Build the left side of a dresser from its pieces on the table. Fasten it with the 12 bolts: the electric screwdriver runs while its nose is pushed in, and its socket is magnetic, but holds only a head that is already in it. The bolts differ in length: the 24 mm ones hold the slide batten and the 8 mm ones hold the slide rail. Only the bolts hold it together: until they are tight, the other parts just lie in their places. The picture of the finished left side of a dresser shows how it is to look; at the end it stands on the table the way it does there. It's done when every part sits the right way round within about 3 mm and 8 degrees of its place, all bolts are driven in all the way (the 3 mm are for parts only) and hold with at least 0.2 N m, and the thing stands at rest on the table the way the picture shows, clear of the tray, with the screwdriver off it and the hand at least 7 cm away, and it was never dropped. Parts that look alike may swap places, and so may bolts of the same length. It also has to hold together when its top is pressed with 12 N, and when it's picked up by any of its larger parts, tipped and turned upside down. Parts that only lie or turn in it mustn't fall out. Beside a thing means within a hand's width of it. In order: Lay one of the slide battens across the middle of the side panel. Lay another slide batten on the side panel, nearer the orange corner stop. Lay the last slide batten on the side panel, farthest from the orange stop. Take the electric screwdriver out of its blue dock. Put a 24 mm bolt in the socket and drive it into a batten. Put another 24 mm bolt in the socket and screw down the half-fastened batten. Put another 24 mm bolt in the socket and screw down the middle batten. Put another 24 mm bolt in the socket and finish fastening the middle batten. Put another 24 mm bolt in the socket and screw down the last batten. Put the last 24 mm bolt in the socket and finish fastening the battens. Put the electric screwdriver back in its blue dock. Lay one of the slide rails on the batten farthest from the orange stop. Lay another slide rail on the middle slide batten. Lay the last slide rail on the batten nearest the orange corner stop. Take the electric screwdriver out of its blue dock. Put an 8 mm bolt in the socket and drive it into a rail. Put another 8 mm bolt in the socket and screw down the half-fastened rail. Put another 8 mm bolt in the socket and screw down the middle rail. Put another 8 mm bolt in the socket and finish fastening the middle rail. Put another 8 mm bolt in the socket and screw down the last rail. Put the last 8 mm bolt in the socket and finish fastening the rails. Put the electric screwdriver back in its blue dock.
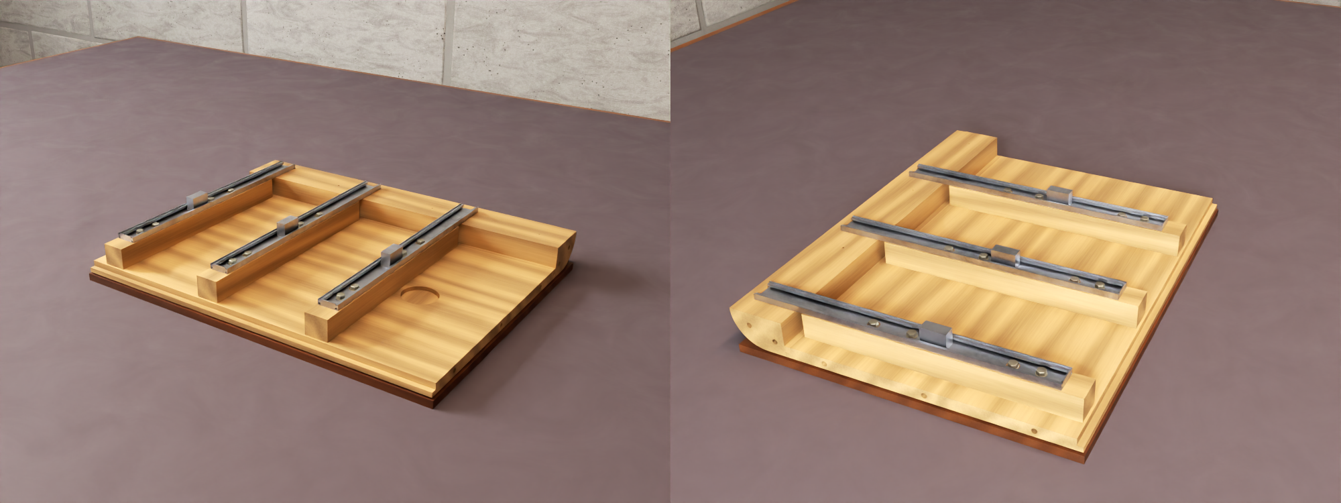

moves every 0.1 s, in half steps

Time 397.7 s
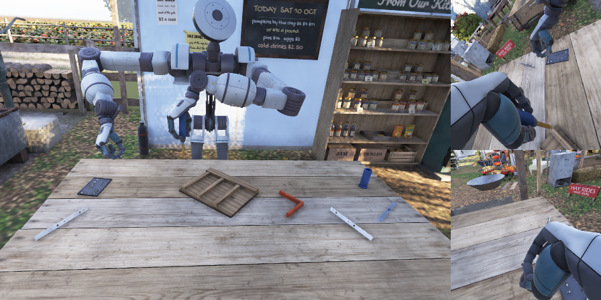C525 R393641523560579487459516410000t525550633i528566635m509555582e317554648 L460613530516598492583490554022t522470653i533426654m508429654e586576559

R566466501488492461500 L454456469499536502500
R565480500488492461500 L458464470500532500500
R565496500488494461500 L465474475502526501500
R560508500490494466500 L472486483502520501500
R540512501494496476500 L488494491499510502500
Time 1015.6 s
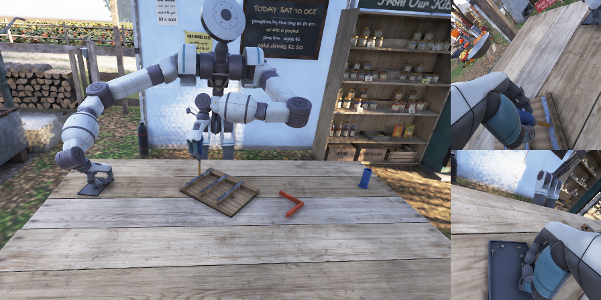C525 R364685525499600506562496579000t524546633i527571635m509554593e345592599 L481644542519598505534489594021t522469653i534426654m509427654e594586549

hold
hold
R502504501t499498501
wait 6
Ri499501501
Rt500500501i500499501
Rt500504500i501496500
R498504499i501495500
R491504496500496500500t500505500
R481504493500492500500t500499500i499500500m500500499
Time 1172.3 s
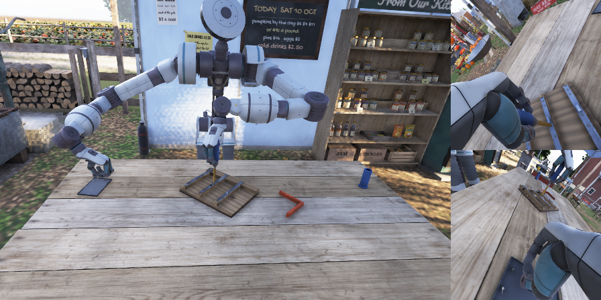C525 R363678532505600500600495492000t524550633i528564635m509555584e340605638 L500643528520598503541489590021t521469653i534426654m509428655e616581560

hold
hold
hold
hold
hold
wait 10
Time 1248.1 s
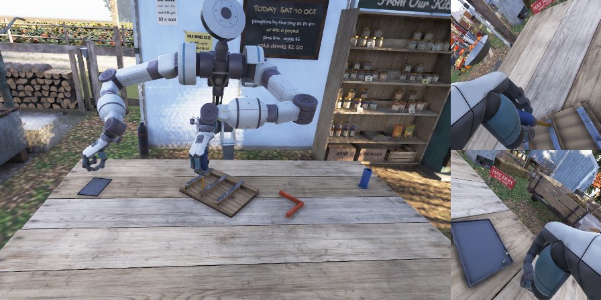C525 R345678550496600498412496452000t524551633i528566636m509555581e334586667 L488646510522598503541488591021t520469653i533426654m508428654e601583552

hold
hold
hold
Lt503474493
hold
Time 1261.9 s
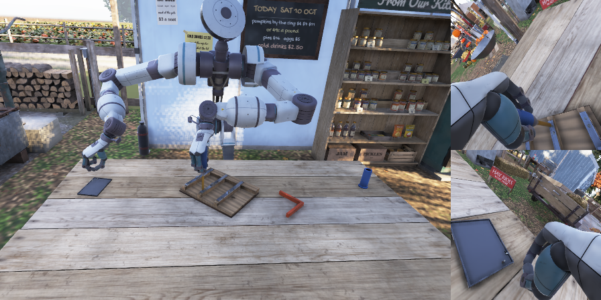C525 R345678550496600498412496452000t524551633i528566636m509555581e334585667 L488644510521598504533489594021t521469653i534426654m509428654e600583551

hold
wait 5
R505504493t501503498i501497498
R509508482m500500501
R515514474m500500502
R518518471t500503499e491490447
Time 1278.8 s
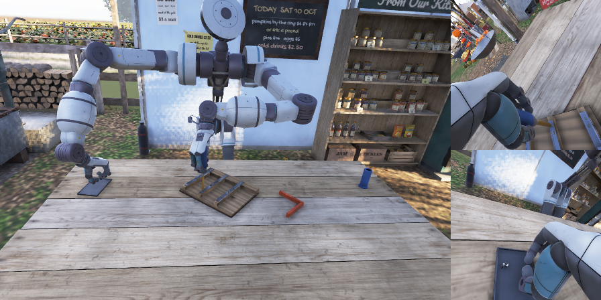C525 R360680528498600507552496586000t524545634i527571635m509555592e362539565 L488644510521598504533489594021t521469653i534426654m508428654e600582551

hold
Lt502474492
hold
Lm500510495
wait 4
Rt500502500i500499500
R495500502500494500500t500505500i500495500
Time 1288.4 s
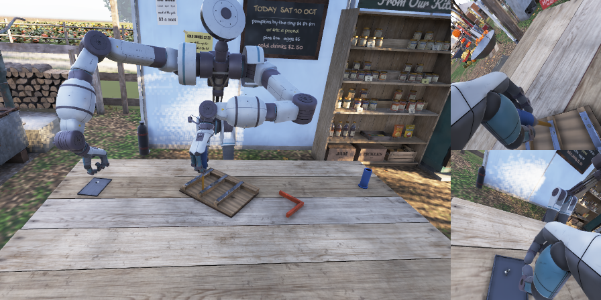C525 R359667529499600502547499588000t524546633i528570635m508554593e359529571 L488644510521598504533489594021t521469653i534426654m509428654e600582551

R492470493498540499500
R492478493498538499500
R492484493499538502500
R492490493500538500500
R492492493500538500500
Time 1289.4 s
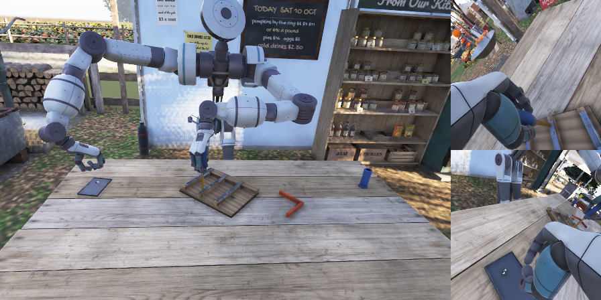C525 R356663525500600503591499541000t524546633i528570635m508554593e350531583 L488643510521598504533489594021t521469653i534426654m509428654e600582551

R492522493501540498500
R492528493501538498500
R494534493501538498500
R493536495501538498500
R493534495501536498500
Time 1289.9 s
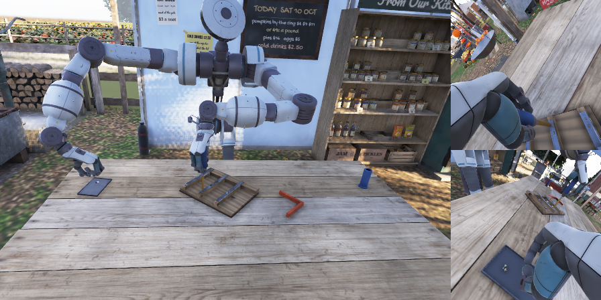C525 R354671523503600505600497508000t524546633i528570635m508554593e347537586 L488644510521598504533489594021t521469653i534426654m509428654e600582551

R493532495499530497500
R495532496499524497500
R496530499499516497500
R498526499
R501516498
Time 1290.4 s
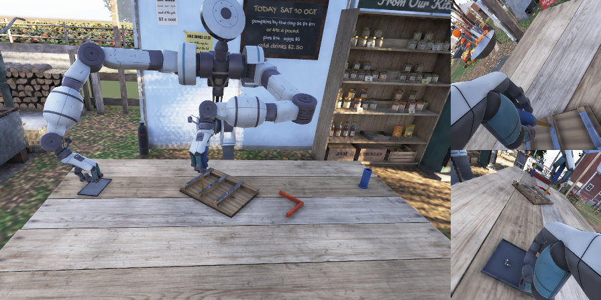C525 R353679522506600505599495489000t524546633i528570635m508554593e345543587 L488644510521598504533489594021t521469653i534426654m509428654e600582551

hold
R500502500
hold
hold
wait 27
R500502504500502500500
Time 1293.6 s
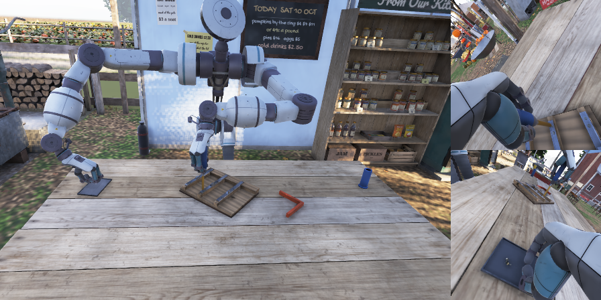C525 R353680522506600505599495489000t524546633i528570635m508554593e345543587 L488644510521598504533489594021t521469653i534426654m509428654e600582551

R503508514500508500500
R503514525499512502500
R502516533499514502500
R501514530500514500500
R499514523500510500500
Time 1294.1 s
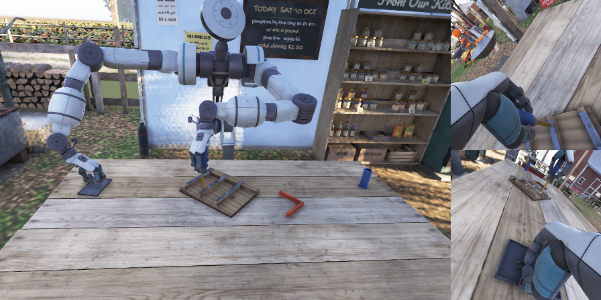C525 R353683528505600504598496478000t524546633i528570635m508554593e342543593 L488643510521598504533489594021t521469653i534426654m509428654e600582551

R500512511500506500500
R499512504
R500510500
R500504500
hold
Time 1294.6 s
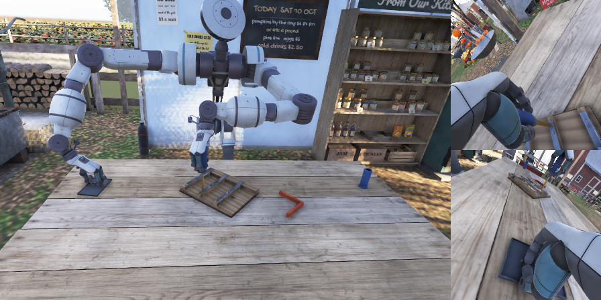C525 R353685529505600504597496477000t524546633i528570635m508554593e341544594 L488644510521598504533489594021t521469653i534426654m509428654e600582551

hold
hold
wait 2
R500502500
R498504499
hold
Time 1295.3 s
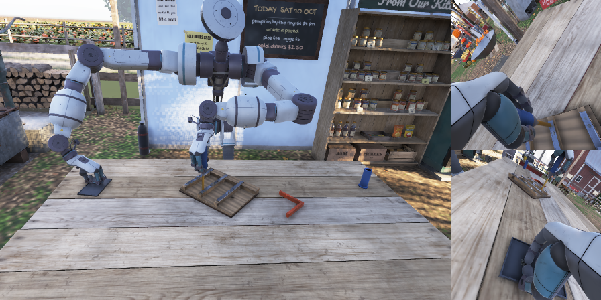C525 R353685529505600504597496477000t524547633i528570635m508554593e341545594 L488643510521598504533489594021t521469653i534426654m509428654e600582551

Ri499501500
R500502500t499499501
Ri499501501
Rt499498501
hold
Rt500500501i500500501
Rt500504500i500496500
Ri500495500
R505504509t500504500i501495500
R513504516t500499500i500499500
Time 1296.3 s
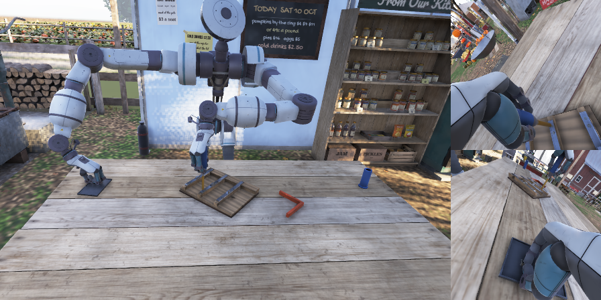C525 R353685529505600504597496477000t524549633i528567635m508554593e341544594 L488644510521598504533489594021t521469653i534426654m509428654e600582551

R516502524t501500500m500500499
R516502526t501500500m500500498 Lm499511495
R516504526
R518504524
R515502521e490500524
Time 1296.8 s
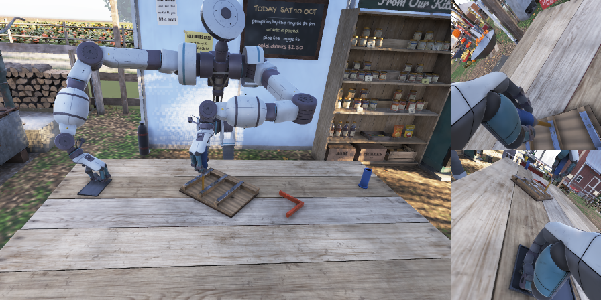C525 R358685535505600504597496477000t524550633i528566635m508554591e339542599 L488643510521598504533489594021t521469653i534426654m508428654e600582551

R510502519
R505502515
R501504513
R499502508
hold
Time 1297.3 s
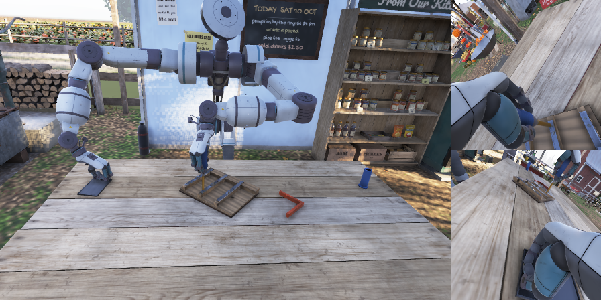C525 R359685538505600504597496477000t523550632i528567635m508554591e338542602 L488644510521598504533489594021t521469653i534426654m508428654e600581551

hold
R499502504
R499502502
R500502500
R501502498
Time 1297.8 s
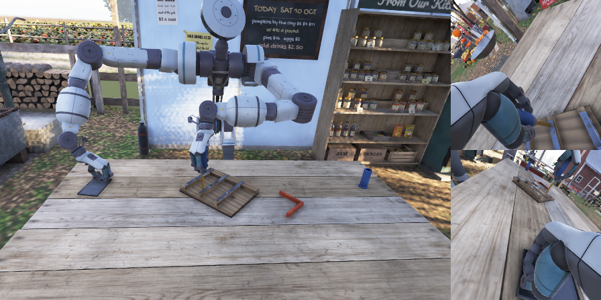C525 R359685538505600504597496477000t523550633i528567635m508554591e338542602 L488644510521598504533489594021t521469653i534426654m508428654e600581551

R498504499
hold
hold
hold
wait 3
Rt501501500i500498500m500500499
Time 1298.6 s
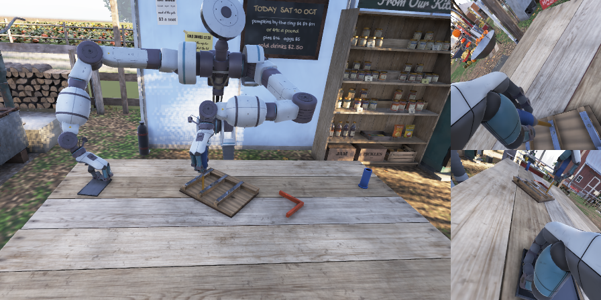C525 R359685538505600505597496477000t524550633i528567635m508554591e338543601 L488644510521598504533489594021t521469653i534426654m508428654e600581551

Rt501502499i500497499m500500496
hold
Rm500500496
R497502501m500500496
R498500499
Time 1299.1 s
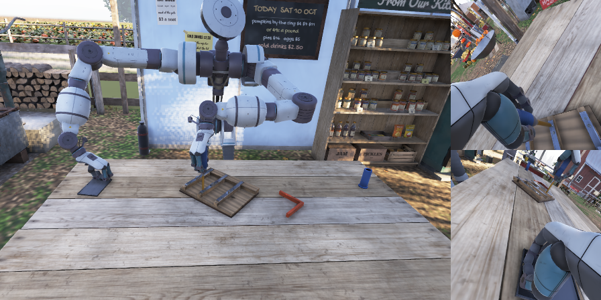C525 R359685538505600504597496477000t524550632i528566635m508555586e338543601 L488644510521598504533489594021t521469653i534426654m508428654e600581551

R498498499m500500497
R498496499
R498494499
R498494499t501503499
hold
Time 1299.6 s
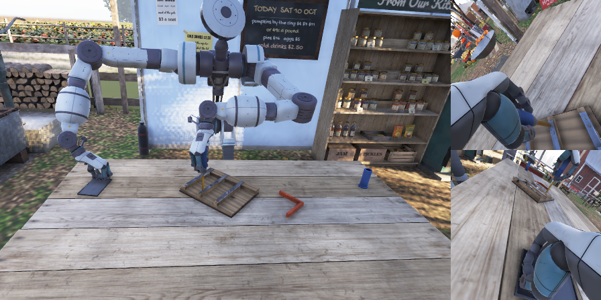C525 R359685537505600504597496477000t524550633i528566635m509555583e338542602 L488643510521598504533489594021t521469653i534426654m508428654e600581551

R499498502
hold
hold
Lt501474492
hold
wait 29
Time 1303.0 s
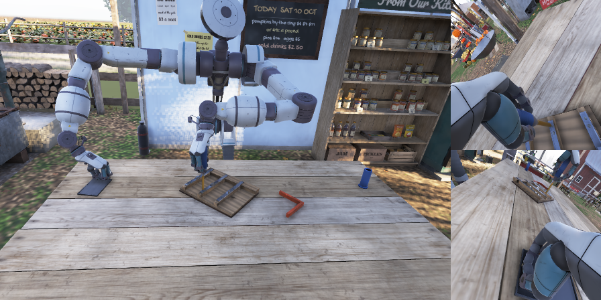C525 R358684538505600504597496477000t524550633i528566635m509555583e338542602 L488644510521598504533489594021t521469653i534426654m508428654e600581551

R500494500 L498492499
R500480500 L498480499
R501462498501502498500 L493464501500502500500
R503444499501506496500 L482448502501508498500
R506442500503514493500 L467442502501518498500
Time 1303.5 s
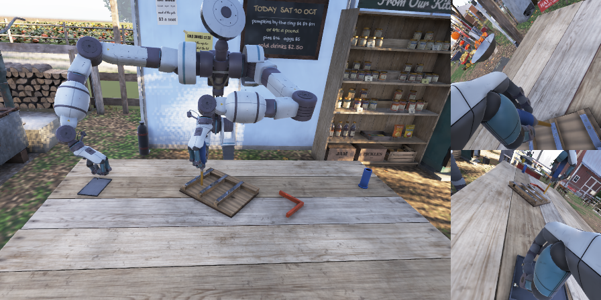C525 R359675537507600504596494474000t524550633i528566635m509555583e337538606 L485636510522598504536488592021t521469653i534426654m508428654e599578550

R511458500507524488500 L447444503500528500500
R514480501510530485500 L434450504500534500500e466472478
R514492501511534483500e493506523 L426454503500536500500
R514492501509536482500 L424452502500538500500e455470478
R517490500507536481500 L426450503501538503500
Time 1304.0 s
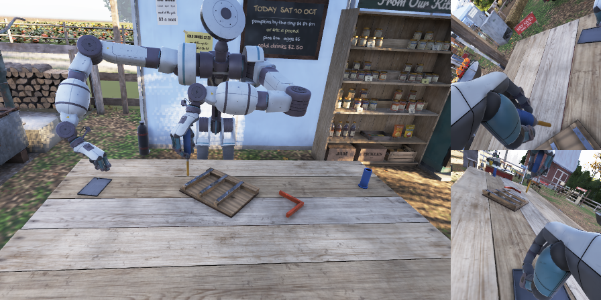C525 R363670537522597509584485447000t524550633i528566635m509555583e334537613 L468624510522597497563488577021t521469653i534426654m508428654e589572544

R520486499507534481500 L428446502499538502500
R522494504509534482500 L433458506501538503500e458476486
R522492498509534482500 L435456502499538502500
R524492493510532480500 L435452500499536502500
R530494490511532477500 L435452500502536501500
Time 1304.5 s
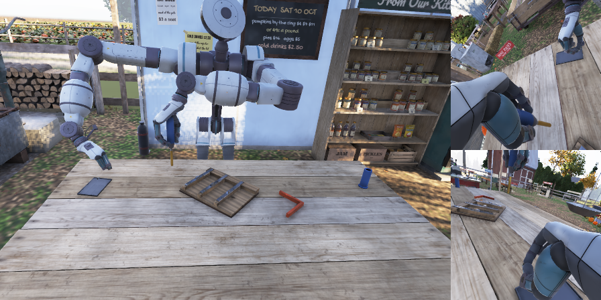C525 R370668537541591508561479424000t524550633i528566635m509555583e332538619 L450612510519598490585489552021t521469653i534426654m508428654e577564541

R535494488512530475500 L436456498502536501500
R538492485512528475500 L442466499499532502500
R542492482513526473500 L452478500499526502500
R545494484513526473500 L468492500499518502500e475494497
R545494484511524472500 L485506500499510502500
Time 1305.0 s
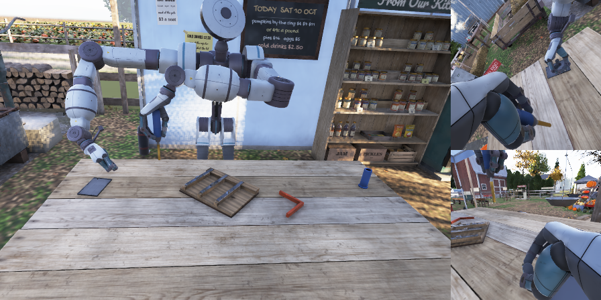C525 R381665533562578506536479409000t524550633i528566635m509555583e331545623 L438606510516598486595489531021t521469653i534426654m508428654e567561539

R545494484512524470500 L496514500
R550494483514524471500
R552492482514524471500 L500502500
R554488478514522469500e496578552
R556490477515520467500
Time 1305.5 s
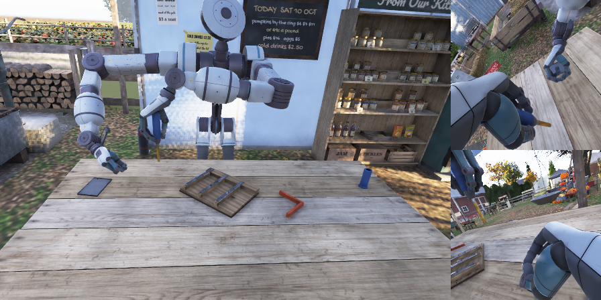C525 R395662528581558501512486402000t524550633i528566635m509555583e329560632 L438608509516598485595489530021t521469653i534426654m508428654e567563539

R563486471515518467500e506588539
R566482468517516468500
R571480468518514466500
R572486471518512466500
R571480468518512466500
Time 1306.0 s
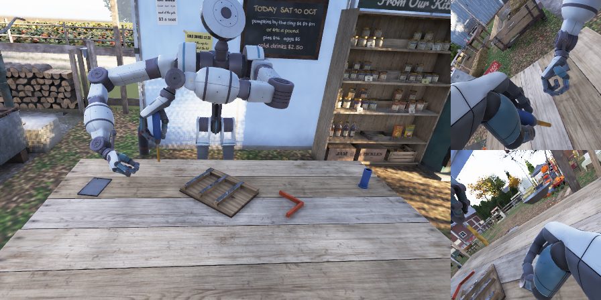C525 R414657520595532498497500400000t524550633i528566635m509555583e332579638 L438608509516598485595489530021t521469653i534426654m508428654e567563539

R573478467518512466500 L499496502
R576480472518510466500
R572482475516510470500
R565480476513510473500
R559480482510508480500
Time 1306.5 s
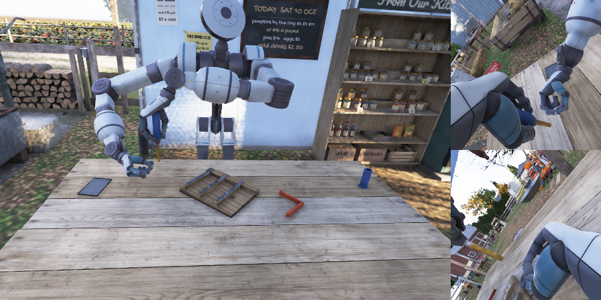C525 R432650513600506492492517402000t524550633i528566635m509555583e336594635 L438608510516598485595489530021t521469653i534426654m508428654e567562539

R550476488506504490500
R542472493502502494500
R529478497
R518486498
R507492499
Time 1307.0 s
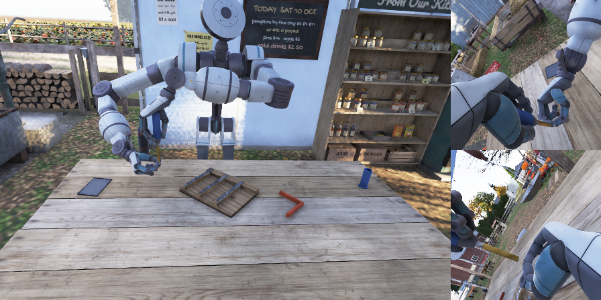C525 R440645512600502491491519402000t524550633i528566635m509555583e338598634 L438608510516598485595489530021t521469653i534426654m508428654e567562539

hold
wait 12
Li497514495
hold
hold
Li498514495
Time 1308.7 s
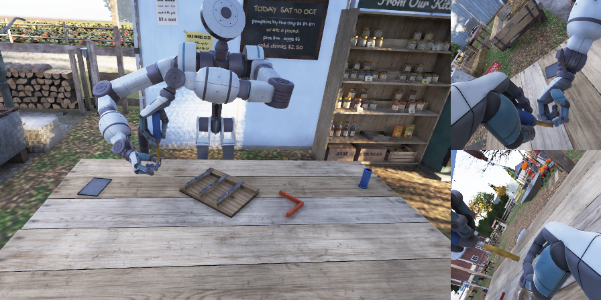C525 R440645512600502491491519402000t524550633i528566635m509555583e338598634 L438608510516598485595489530021t521469653i533426654m508428654e567562539

hold
hold
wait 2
L501498503
L501500507
L503502510
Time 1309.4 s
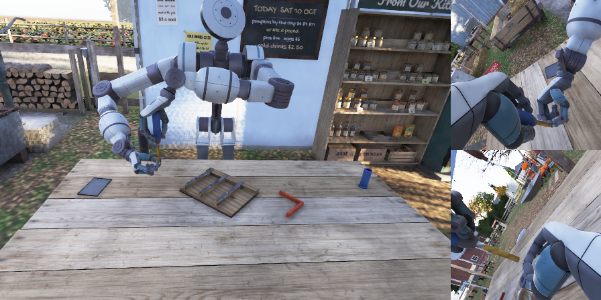C525 R440645512600502491491519402000t524550633i528566635m509555583e338598634 L438608510516598485595489530021t521469653i533426654m508428654e567563539

L502504512t501474493
L501506507
L501506503
L500504500
L500502500m500510495
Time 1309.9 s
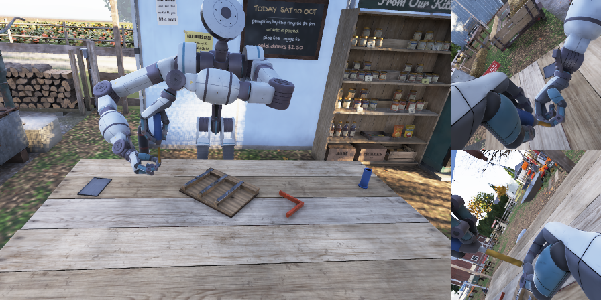C525 R440645512600502491491519402000t524550633i528566635m509555583e338598634 L438610512516598485595489530021t521469653i533426654m508428654e568564539

Lt501474492
L500500500
L500500500
L500502500
hold
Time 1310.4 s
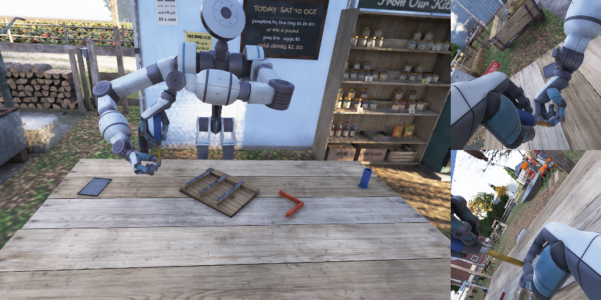C525 R440645512600502491491519402000t524550633i528566635m509555583e338598634 L438611512516598485595489530021t521469653i533426654m508428654e568564539

Lm500510496
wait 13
Lt502474492
hold
hold
hold
hold
L502498501
L502496501
L500492500
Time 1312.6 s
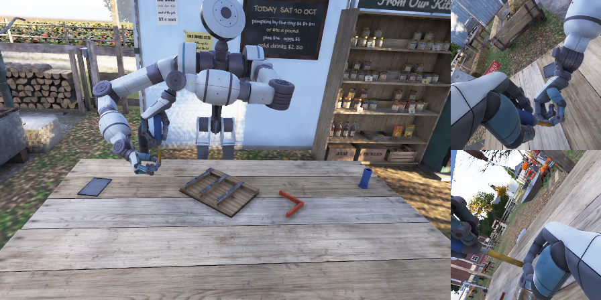C525 R440645512600502491491519402000t524550633i528566635m509555583e338598634 L438611512516598485595489530021t521469653i533426654m509428654e568564539

L500492500
L499492502
hold
Ri501497498 L499498502
L502502501
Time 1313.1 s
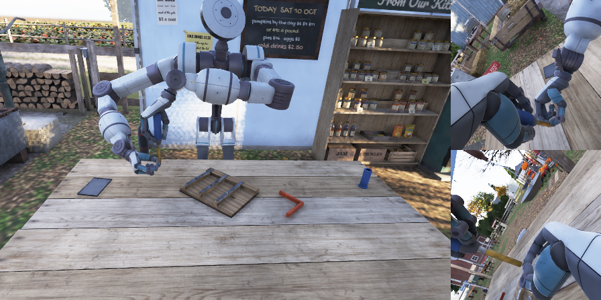C525 R440645512600502491491519402000t524550633i528566635m509555583e338598634 L438610512516598485595489530021t521469653i533426654m509428654e568564539

L502504501
L500502500
hold
L500500500
hold
L500500500
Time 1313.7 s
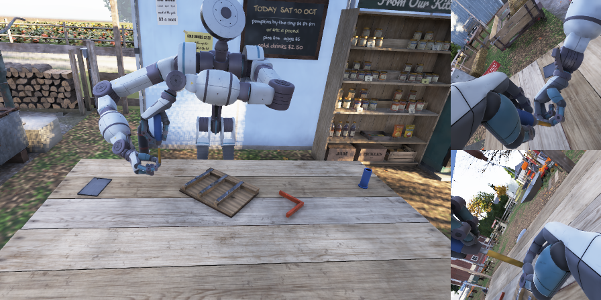C525 R440645512600502491491519402000t525550633i528566635m509555583e338598634 L438611512516598485595489530021t521469653i533426654m509428654e568564539

L500500500
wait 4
Lt503474492
hold
hold
hold
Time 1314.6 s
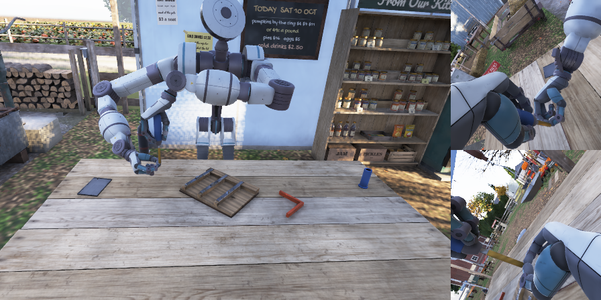C525 R440645512600502491491519402000t524550633i528566635m508555583e338598634 L438611512516598485595489530021t521468653i533426654m509428654e568564539

hold
hold
hold
hold
Lt502474492
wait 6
L500502500
L500504500
L499506502
L497506501
Rt502503499i500496498m500501499 L497508501
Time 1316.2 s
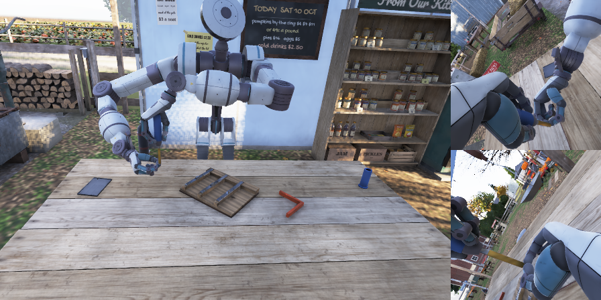C525 R440645512600502491491519402000t523550633i528566635m508555583e338598634 L438612512516598485595489530021t521469653i533426654m509428654e567565539

Rm500501497 L497510501
Rt503503499 L499510502
Rm500500497 L499510502
hold
Ri501497498
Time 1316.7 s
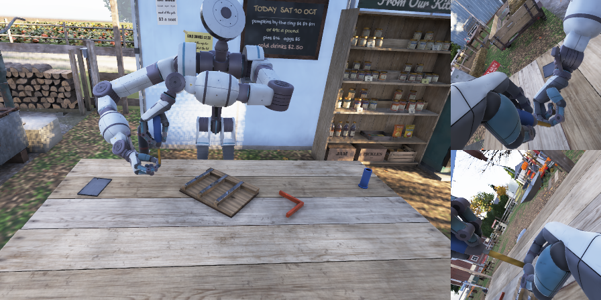C525 R440645512600502491491519402000t523550633i528566635m509555580e338598634 L438613512516598485595489530021t521469653i533426654m509428654e567565539

Rm500500501
hold
Rm500500502
Rm500500502
hold
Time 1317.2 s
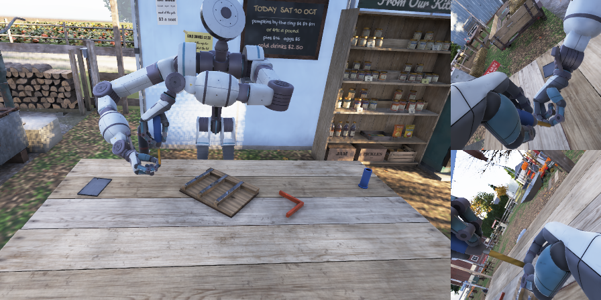C525 R440645512600502491491519402000t522551633i528567635m509555581e338598634 L438613512516598485595489530021t521469653i533426654m509428654e567565539

hold
Rm500500501
hold
L501504503
L500504504
